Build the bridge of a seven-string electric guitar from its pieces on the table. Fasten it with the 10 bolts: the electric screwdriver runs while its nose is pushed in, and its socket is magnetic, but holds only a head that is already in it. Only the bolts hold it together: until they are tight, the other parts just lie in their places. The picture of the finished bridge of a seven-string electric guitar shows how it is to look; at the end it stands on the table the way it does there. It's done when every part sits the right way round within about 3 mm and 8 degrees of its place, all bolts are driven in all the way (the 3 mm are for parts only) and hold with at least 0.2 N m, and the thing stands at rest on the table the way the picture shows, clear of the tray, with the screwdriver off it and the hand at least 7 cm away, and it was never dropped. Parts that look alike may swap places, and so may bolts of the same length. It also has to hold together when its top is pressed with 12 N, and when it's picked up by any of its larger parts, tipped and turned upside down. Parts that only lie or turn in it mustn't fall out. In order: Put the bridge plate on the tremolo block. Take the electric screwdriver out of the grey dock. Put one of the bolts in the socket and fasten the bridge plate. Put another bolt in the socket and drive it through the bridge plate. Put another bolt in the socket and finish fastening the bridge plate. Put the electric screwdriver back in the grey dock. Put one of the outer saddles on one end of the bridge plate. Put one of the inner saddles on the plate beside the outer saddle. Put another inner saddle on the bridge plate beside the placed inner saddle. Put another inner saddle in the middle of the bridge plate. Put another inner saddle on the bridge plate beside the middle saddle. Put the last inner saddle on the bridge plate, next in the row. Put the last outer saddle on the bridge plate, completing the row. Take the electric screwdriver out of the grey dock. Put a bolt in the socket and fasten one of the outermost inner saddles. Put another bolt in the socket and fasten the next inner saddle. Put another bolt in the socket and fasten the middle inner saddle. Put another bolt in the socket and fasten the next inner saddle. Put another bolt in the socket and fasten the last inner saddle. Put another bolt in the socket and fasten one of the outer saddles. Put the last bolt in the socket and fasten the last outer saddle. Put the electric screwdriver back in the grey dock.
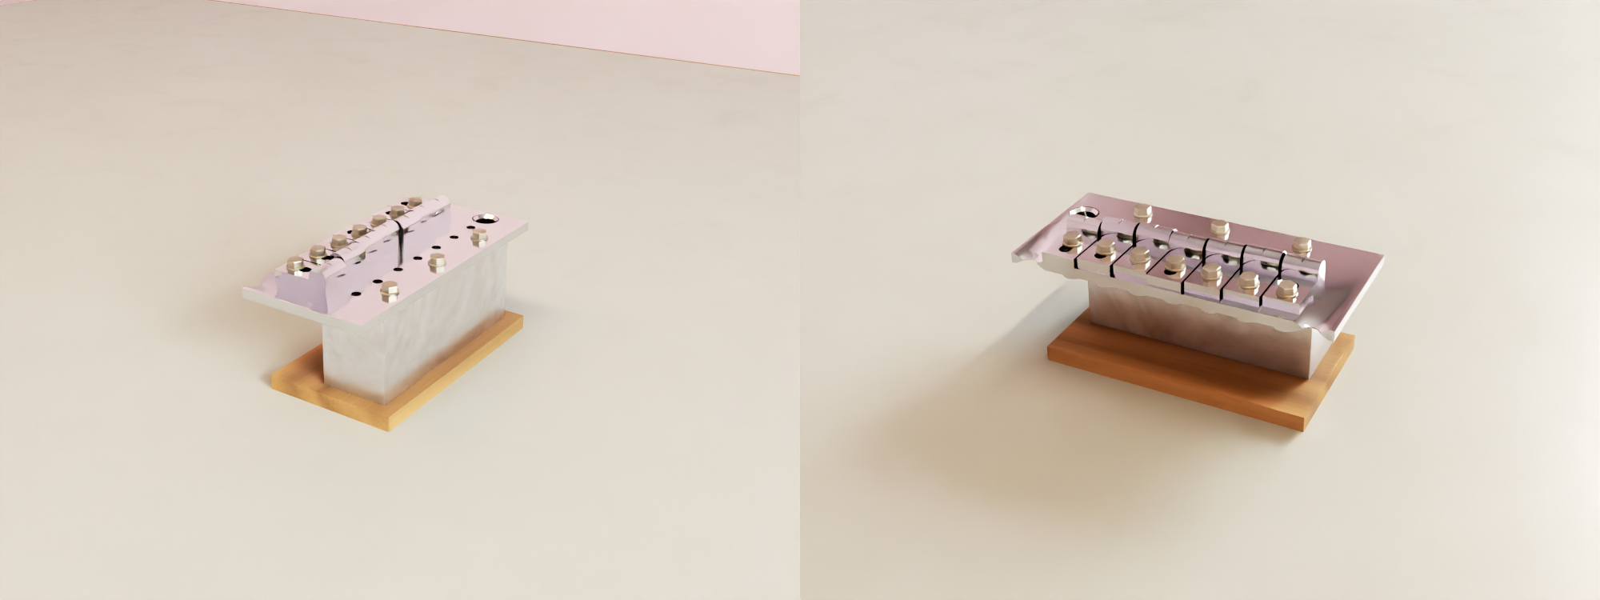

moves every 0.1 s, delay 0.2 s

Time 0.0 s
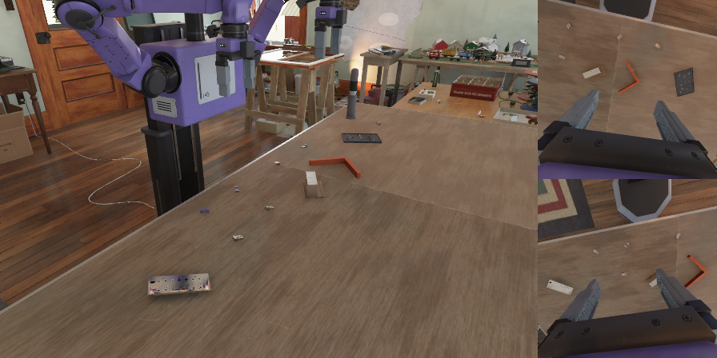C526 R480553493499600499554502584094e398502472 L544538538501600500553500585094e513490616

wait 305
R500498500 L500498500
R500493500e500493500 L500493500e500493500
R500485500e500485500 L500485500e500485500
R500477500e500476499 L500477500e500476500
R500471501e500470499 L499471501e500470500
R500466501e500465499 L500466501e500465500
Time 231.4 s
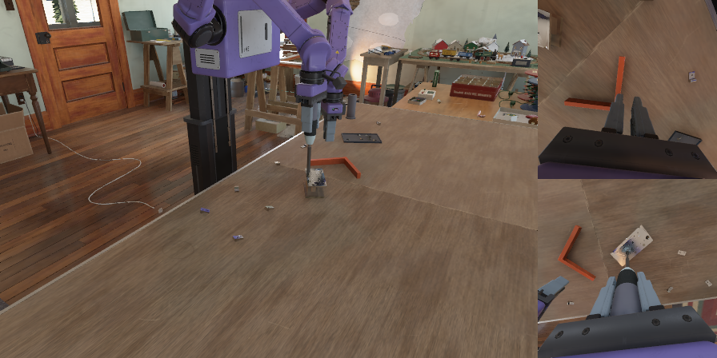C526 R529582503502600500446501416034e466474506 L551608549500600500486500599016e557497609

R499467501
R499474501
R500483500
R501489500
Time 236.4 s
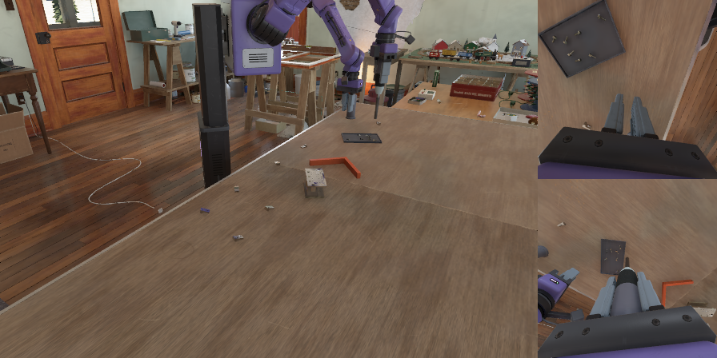C526 R600567589501600501523501403034e547469542 L582608636500600500419500558016e542497682

hold
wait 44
R502497504499499500500
R508494512498496499500
R515490523497492497500
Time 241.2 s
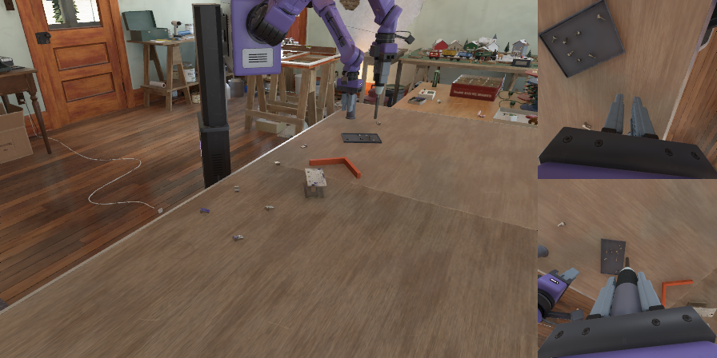C526 R600567589501600501523501403034e547469542 L582608636500600500419500558016e542497682

R522487535495488496500
R526485543494486496500
R528483546495485496500
R529483546496484497500
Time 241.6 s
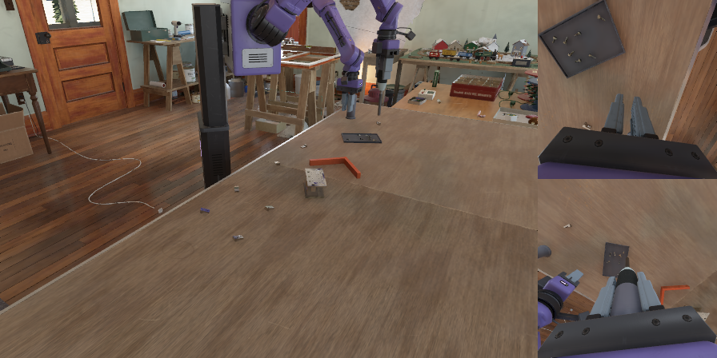C526 R605564598504600497533496406034e552470553 L582608636500600501419500558016e542497682

R529483546496484497500
R529484546497484498500
R528483547498484498500
R525483549499484499500
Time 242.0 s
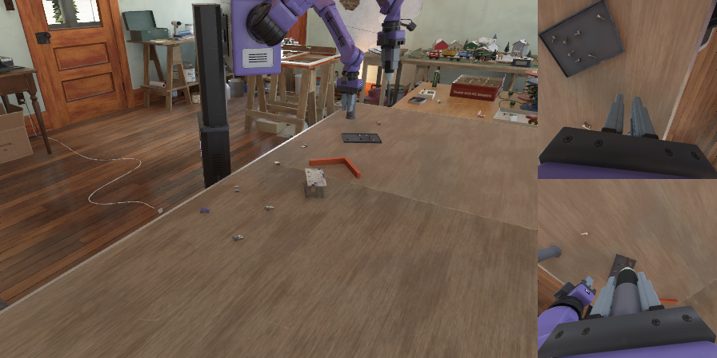C526 R616558615508599492551489415034e557475567 L582608636500600501419500558016e542497682

R517484552499485499500
R506488554500485500500
R493491554500485500500
R482495552501485501500
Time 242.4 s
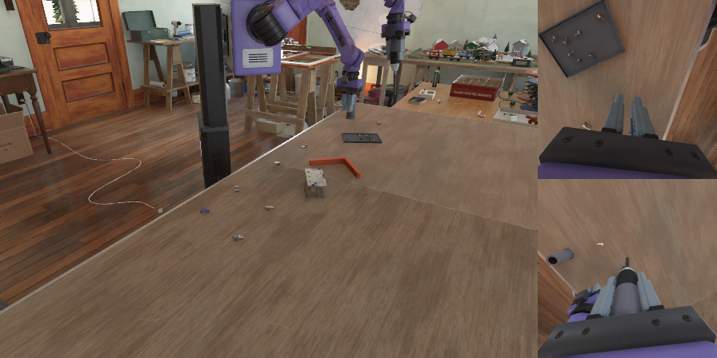C526 R624553633510599491566487426034e561484582 L582608636500600501419500558016e542497682

R472497549501486502500
R466499547502486503500
R461500544502487504500
R460501541503487504500
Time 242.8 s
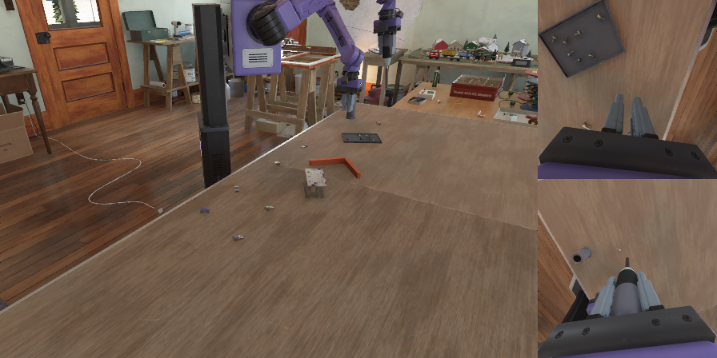C526 R617552652509599494579489440034e558488593 L582608636500600500419500558016e542497682

R459503540503488505500e497508514
R463505538503489506500
R469508532503491506500e503519511
R478511523503493504500
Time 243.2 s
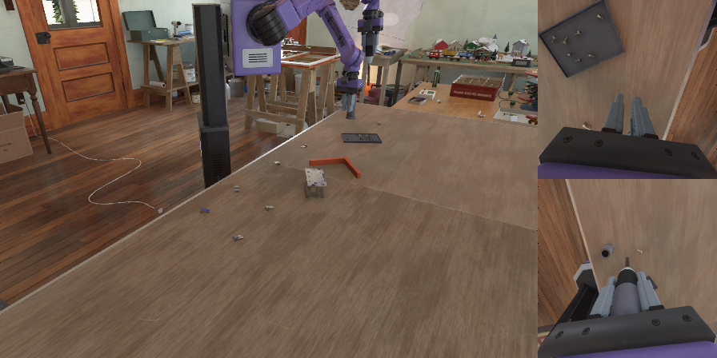C526 R603553667504600498588495454034e556490599 L582608636500600500419500558016e542497682

R488514512502496503500
R495513504
hold
R499502500
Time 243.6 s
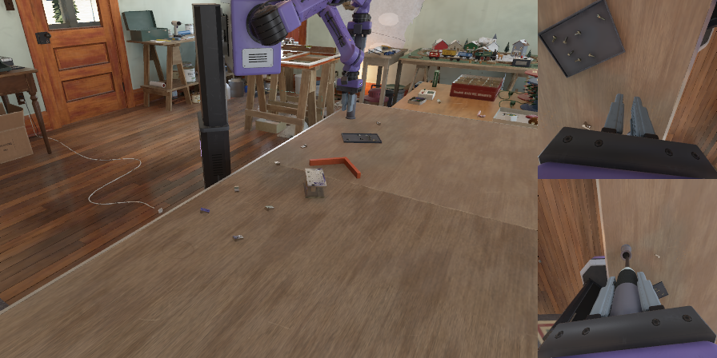C526 R596557675500600501592501460034e557494601 L582608636500600500419500558016e542497682

hold
hold
R500499499
hold
hold
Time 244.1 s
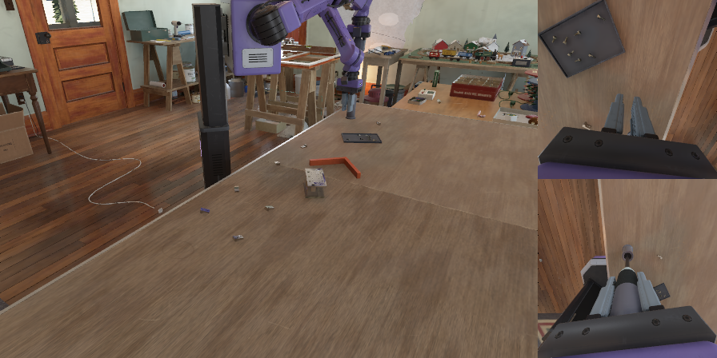C526 R595559675499600501592502461034e558495601 L582608636500600500419500558016e542497682

hold
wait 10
R499500500
R499504500
R500509500
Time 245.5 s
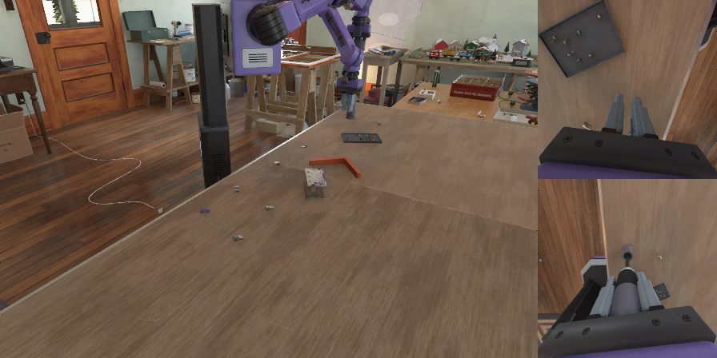C526 R596559675499600501592502461034e558495601 L582608636500600500419500558016e542497682

R501512500
R501516500e505509498
R500525499e508516496
R499535499
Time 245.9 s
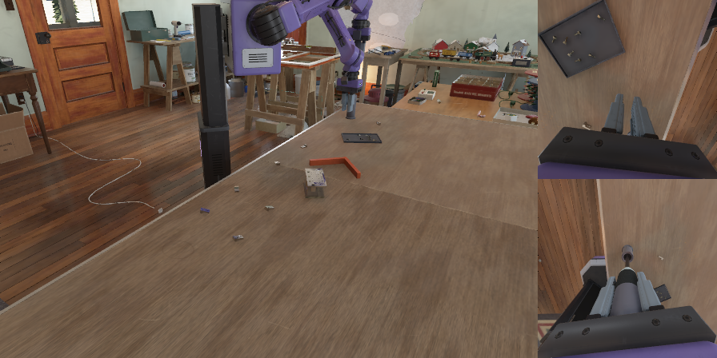C526 R596563675499600501592501461034e558497601 L582608636500600500419500558016e542497682

R500540500
R501541500
R500539501
R499527500
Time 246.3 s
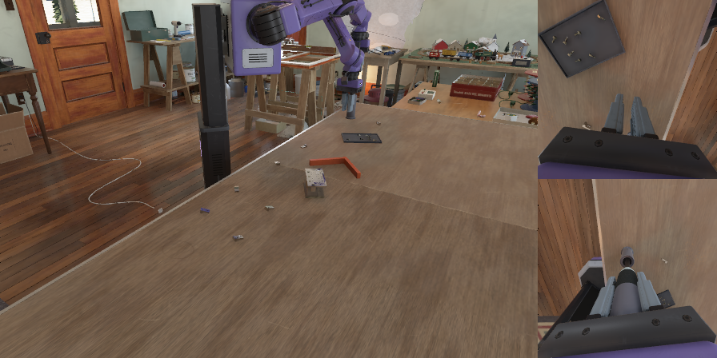C526 R596575675499600501592502461034e560503601 L582608636500600500419500558016e542497682

R499512500
hold
hold
hold
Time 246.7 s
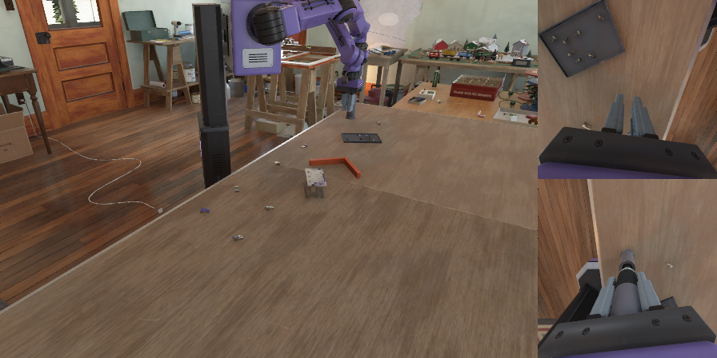C526 R596585675499600501592502461034e561509603 L582608636500600500419500558016e542497682

hold
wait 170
L496500504
L489500512
L479500522
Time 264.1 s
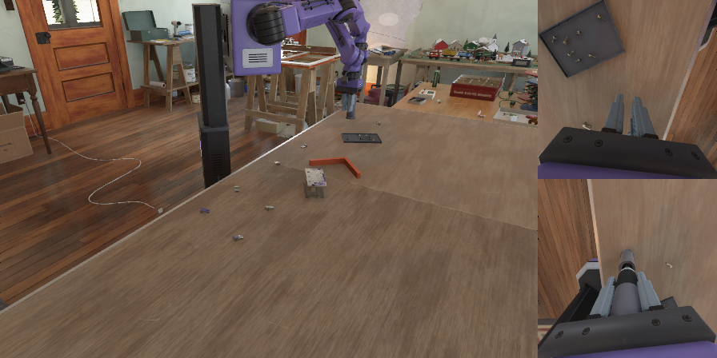C526 R596585675499600501592502461034e561508603 L582608636500600500419500558016e542497682

L469500531
L461500537e488475520
L458500540
L459500539
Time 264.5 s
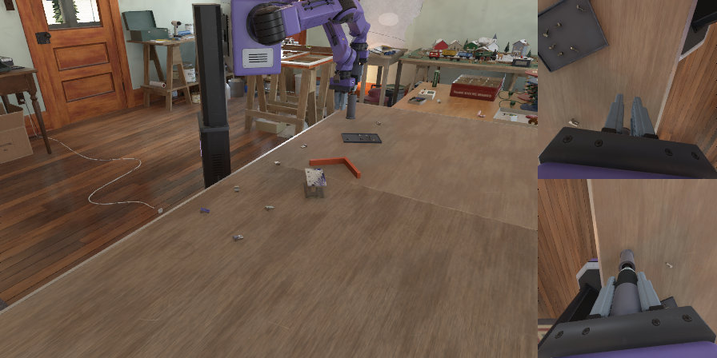C526 R596585675499600501592502461034e561509603 L572608646500600500419500558016e539490687

L463500534e487480513
L469500528
L477499521
L486499514
